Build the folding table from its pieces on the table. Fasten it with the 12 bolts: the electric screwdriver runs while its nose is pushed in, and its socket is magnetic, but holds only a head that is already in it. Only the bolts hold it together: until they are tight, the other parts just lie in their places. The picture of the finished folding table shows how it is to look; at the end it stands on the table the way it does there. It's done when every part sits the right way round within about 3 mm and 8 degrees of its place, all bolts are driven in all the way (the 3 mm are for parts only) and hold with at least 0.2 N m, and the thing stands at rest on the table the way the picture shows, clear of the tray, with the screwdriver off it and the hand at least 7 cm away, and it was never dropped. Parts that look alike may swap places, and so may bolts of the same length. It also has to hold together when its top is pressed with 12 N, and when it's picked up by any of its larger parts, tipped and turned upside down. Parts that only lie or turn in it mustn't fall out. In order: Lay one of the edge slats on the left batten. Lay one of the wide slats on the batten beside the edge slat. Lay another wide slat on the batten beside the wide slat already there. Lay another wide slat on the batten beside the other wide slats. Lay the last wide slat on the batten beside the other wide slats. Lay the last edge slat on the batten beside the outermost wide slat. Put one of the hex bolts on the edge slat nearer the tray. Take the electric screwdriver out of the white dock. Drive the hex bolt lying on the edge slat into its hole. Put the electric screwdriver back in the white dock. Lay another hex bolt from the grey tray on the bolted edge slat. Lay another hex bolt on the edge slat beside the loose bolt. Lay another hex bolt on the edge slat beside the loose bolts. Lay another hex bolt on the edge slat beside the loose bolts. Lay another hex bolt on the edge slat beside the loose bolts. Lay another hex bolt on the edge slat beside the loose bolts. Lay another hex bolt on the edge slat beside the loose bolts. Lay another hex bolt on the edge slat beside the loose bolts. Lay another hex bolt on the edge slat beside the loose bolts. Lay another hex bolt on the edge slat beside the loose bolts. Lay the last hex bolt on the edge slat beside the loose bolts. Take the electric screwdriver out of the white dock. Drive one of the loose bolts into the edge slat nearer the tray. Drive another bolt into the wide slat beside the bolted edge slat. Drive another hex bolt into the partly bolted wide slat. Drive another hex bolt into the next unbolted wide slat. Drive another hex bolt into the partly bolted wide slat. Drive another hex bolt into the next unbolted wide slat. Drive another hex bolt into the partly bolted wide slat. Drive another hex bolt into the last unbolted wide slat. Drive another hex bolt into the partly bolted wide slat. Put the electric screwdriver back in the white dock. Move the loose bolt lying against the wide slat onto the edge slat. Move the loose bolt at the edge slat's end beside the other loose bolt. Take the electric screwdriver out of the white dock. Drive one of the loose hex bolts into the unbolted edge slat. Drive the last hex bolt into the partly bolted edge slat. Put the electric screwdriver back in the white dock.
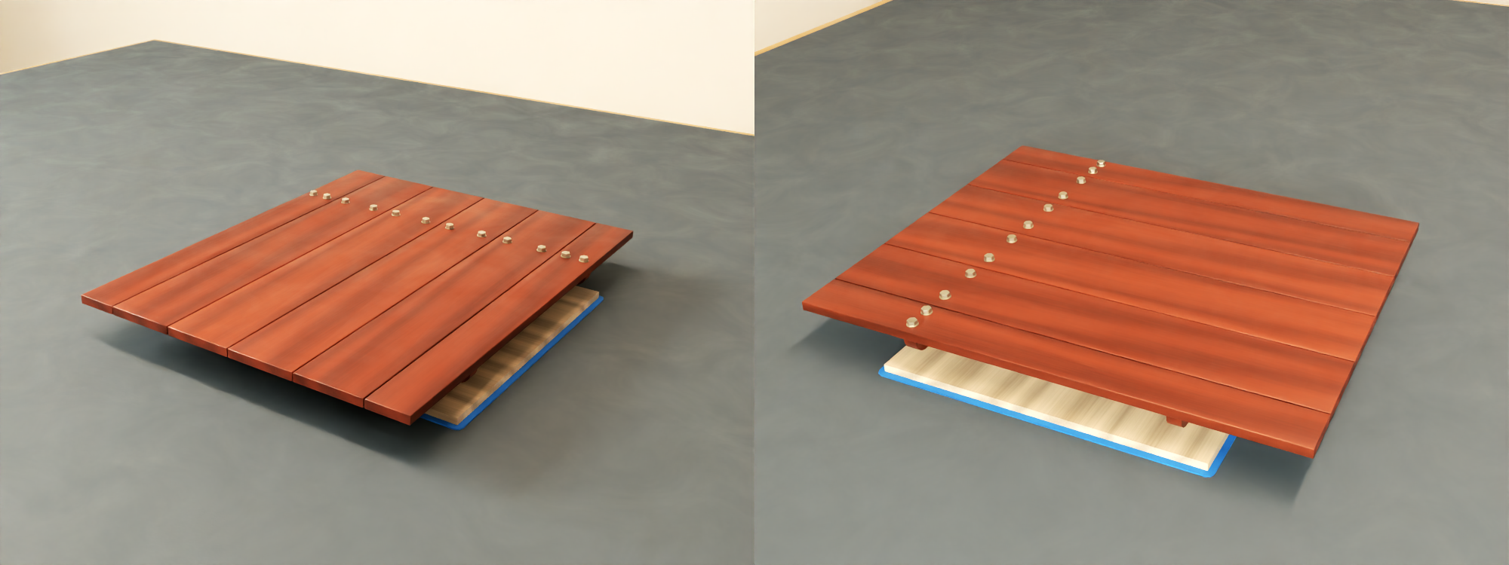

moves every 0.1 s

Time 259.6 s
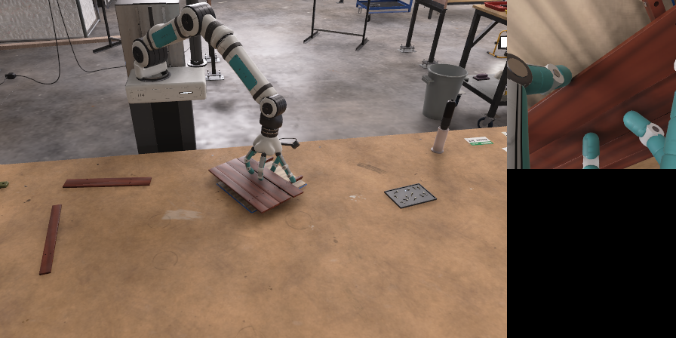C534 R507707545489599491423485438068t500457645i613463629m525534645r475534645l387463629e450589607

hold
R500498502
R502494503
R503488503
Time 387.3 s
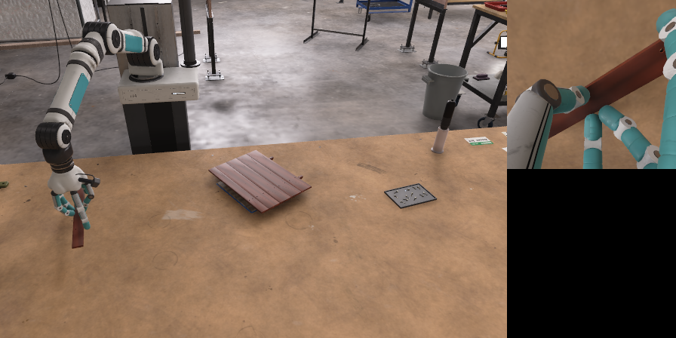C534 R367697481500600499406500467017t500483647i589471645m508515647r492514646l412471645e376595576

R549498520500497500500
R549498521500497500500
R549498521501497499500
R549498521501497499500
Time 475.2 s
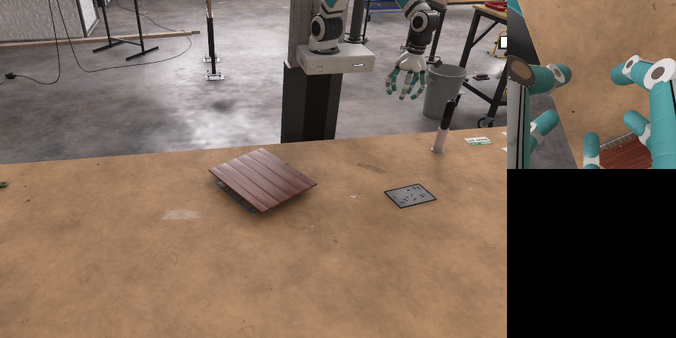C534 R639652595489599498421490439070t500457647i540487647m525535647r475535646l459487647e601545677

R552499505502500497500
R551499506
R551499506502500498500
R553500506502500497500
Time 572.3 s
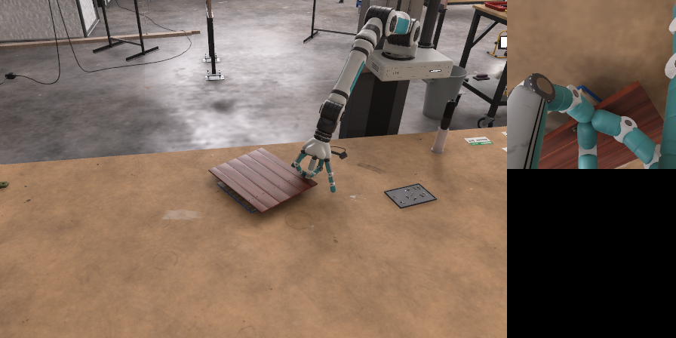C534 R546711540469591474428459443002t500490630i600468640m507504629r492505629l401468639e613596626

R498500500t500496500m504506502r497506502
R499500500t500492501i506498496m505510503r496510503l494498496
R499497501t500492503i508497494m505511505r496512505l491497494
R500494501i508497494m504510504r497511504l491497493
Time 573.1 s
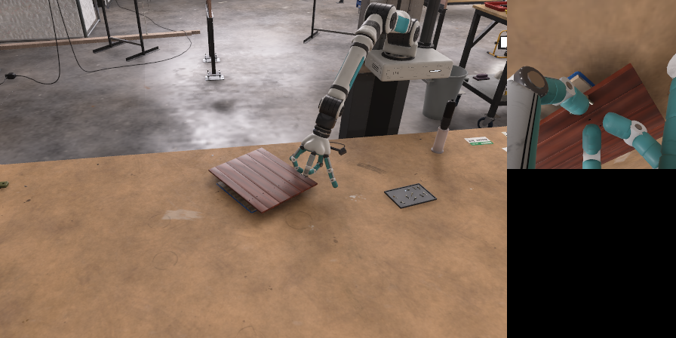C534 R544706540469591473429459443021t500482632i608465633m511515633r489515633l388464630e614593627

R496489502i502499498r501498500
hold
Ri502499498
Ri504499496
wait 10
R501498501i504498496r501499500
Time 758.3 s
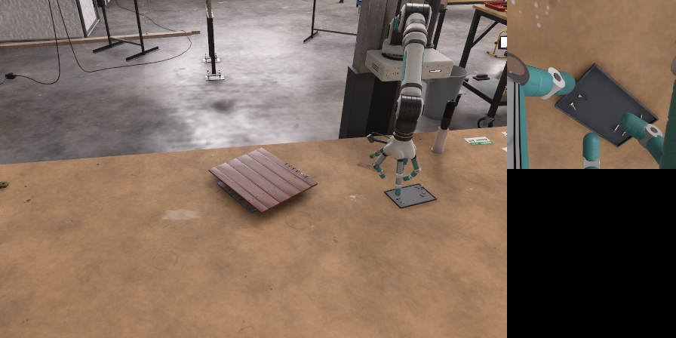C534 R618698526501600500600499508056t500464638i611464631m521529638r479529638l388464630e641591615

R509500500500529500500t500506493m497496493r503496493
R509500500499532500500t500507496m497495496r504495496
R510499500499533500500t500506499m496494499r504494499
R511499500500534500500t500506500m494492500r506492500
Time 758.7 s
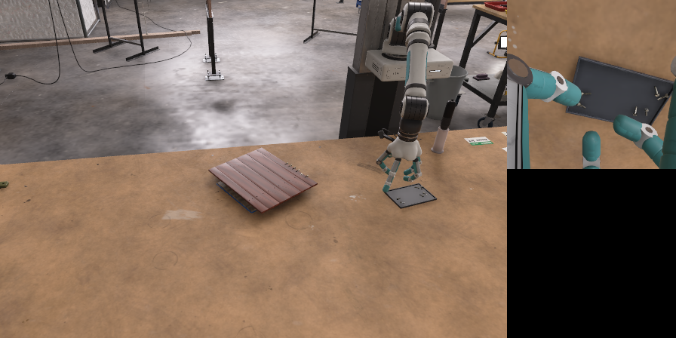C534 R622698526501600499592499461039t500473633i611464631m516522633r484522633l388464630e642590615

R511499499500534500500t500505500m493491500r507491500
R510500499500534500500t500504500m496496500r503496500
R510500500500534500500t500504499m497495499r503495499
R510500500500534500500t500505500m498496500r503496500
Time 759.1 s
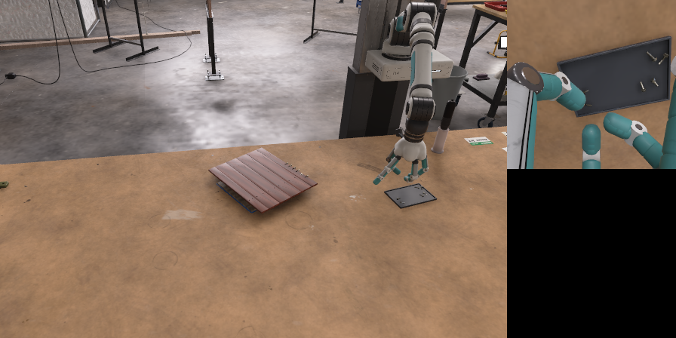C534 R626698525501600500562499421024t500478633i611464631m511515633r489515633l388464630e645590615

R510499499500534500500t500505500m498497500r502497500
R510499499499534499500t500505500
R510499500499534499500t500502498m498498498r502498498l499500499
R510499500500533500500t500502500i503499497m500500499r500500499l499499499
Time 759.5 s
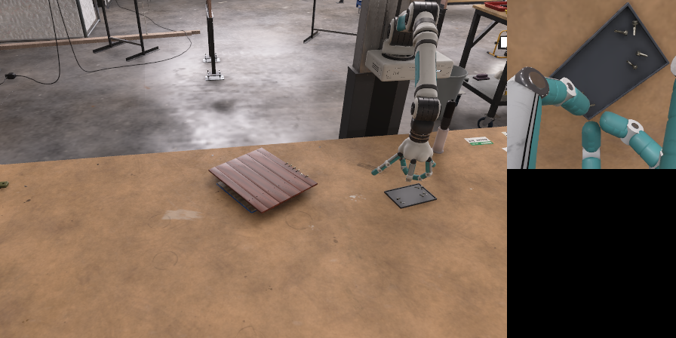C534 R631698525501600499516499401016t500483632i611464631m509512632r491513632l388464631e646589615

R510499500500533500500
R510500500500534499500m500501501r500501501
R510499499500534499500m500500501l499500499
R509500499500534500500
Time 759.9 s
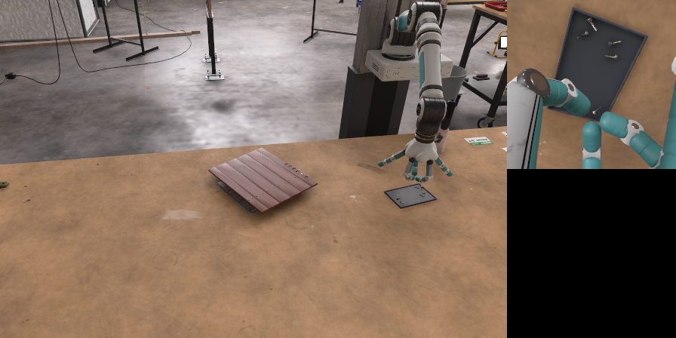C534 R635699524501600499467499406016t500484633i612464630m509513633r491513633l388463630e648589614

R509500499500534500500
R510499499500534499500
R511498499499534499500l498499498
R511499500499534500500
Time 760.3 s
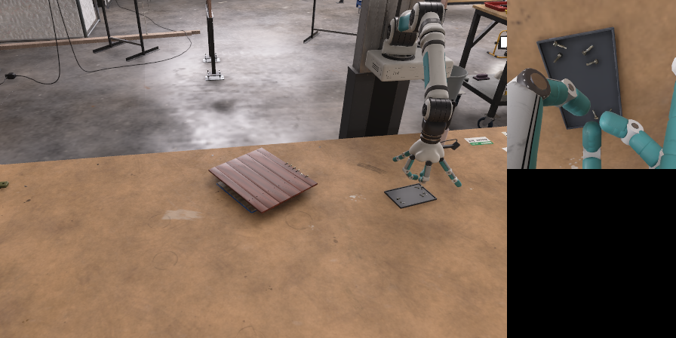C534 R639699523501600498425500434016t500484633i612464630m509513633r491513633l388464630e650589614

R510500500500534500500
R510500499500534499500
R510500499500533499500
R510499500500533499500
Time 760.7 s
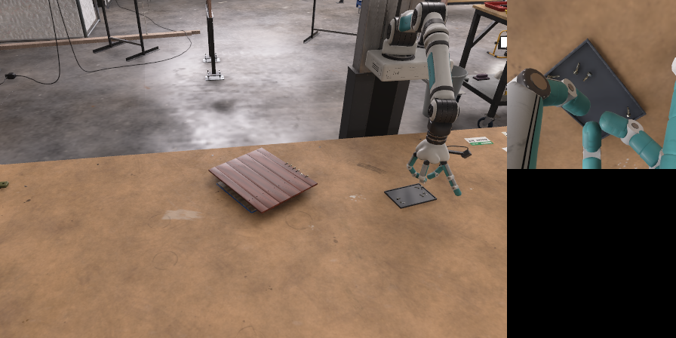C534 R644699522501600498403501477016t500484633i612464630m509513633r491513633l387463629e653589614

R510500501500534499500
R510500501499534500500
R509500500499534500500
R509499499500534499500
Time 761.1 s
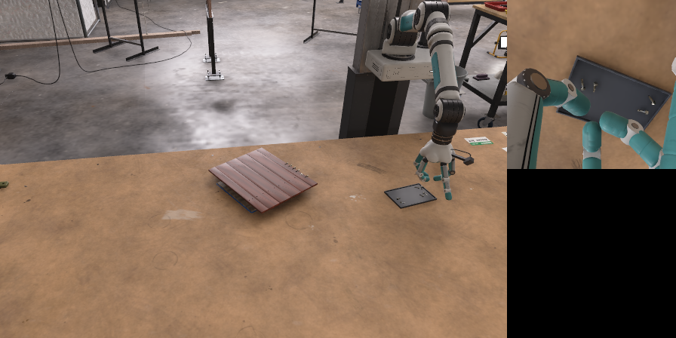C534 R648699522501600497404502527016t500484633i612464630m509513633r491513633l387463629e655589614

R509499499500534499500
R510500500500534499500
R510500500500534499500
R509500499500534499500
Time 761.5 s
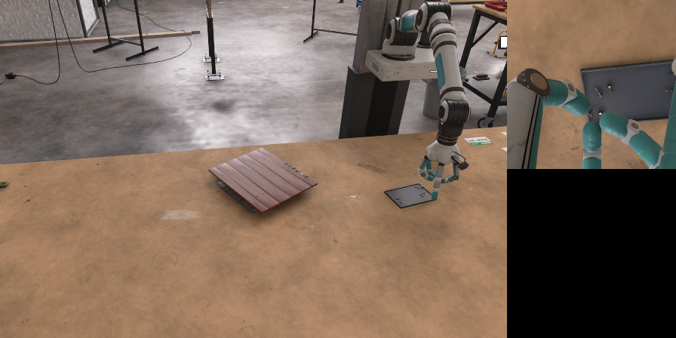C534 R652700522501600498429503571016t500484633i612464630m509513633r491513633l387463629e657589613

R509499499500533499500
R509499499500533499500
R509503500500532500500
R507514500500527500500
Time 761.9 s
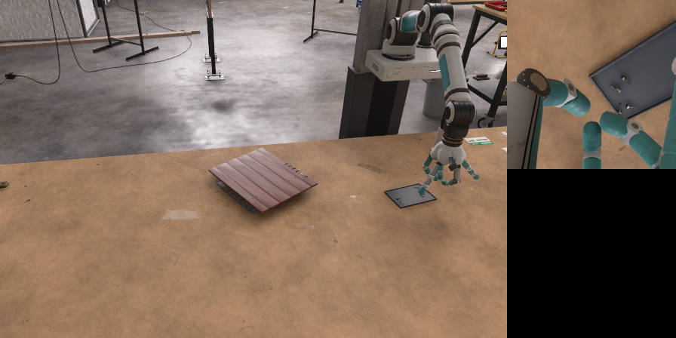C534 R656701521501600498469503595016t500484633i612464630m509513633r491513633l387463629e658590613

R504523501499519500500
R501524502499509499500
R500517502
R499509501500500500500
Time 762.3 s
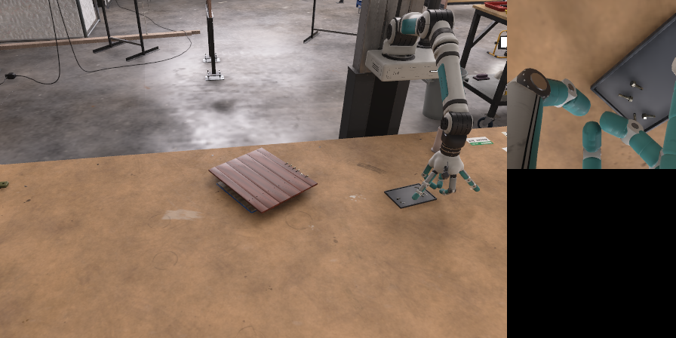C534 R657710521501600497481503598016t500484633i612464630m509513633r491513633l387463629e659595611

hold
hold
hold
hold
hold
hold
hold
hold
R500499501
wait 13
R499496500t500497500m502502500r498502500
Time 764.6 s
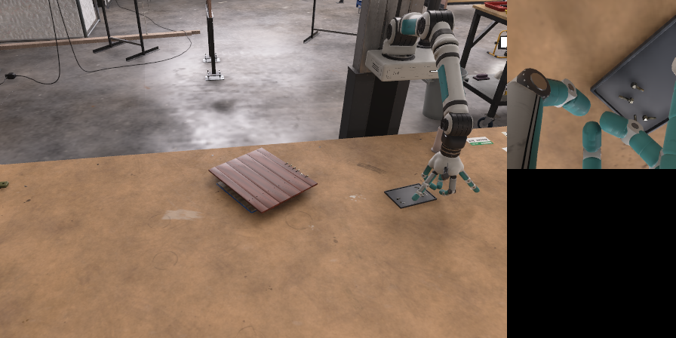C534 R657710521501600497481503598016t500484633i612464630m509513633r491513633l387463629e659596611

R497492498t500493500m504505500r496505500
R492487494t500491500m506508500r494507500
R484483489501500500500t500490500m506509500r493509500
R478480486t500489501m507509501r493509501
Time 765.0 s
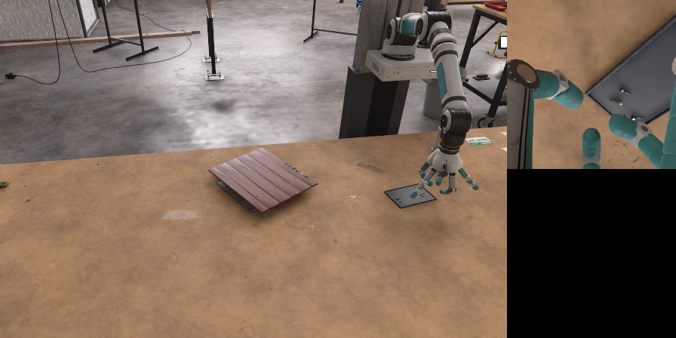C534 R652705517501600498481502598037t500473633i612464630m516521633r484522633l387463629e657596611

R476480485501500500500t500489505m507510505r493509505
R479481486501500500500t500490508m507510509r493509509
R484486489t500491510m506509511r495507509
R491491493r496506508
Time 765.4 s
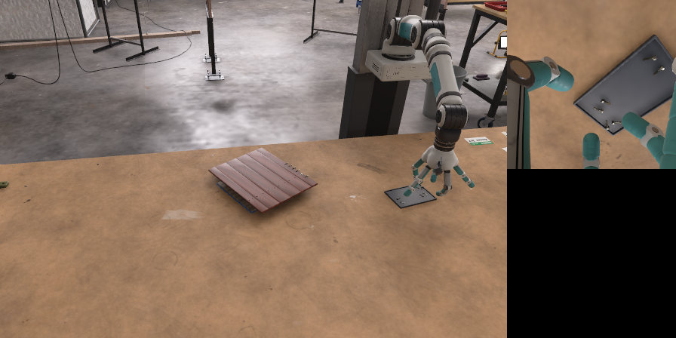C534 R644698511501600499481501598065t500460643i612464630m524533643r476532642l387463629e653603609

R496496498
hold
hold
Rt500499500
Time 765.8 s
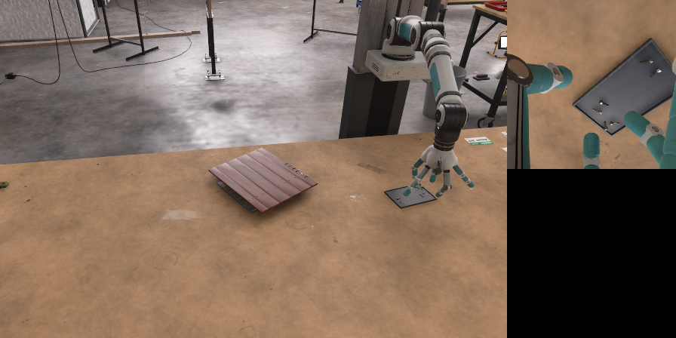C534 R644698511501600499481501598069t500458645i612464630m525535645r475535646l387463629e653604609

Rt500499501
Rt500499501
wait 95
Ri501500499
R500499504500497500500t500503496m498497496r502497496
R501500510499491500500t500505494m497496494r503496494
R502501518498483499500t500507491i502499498m496494491r504494491
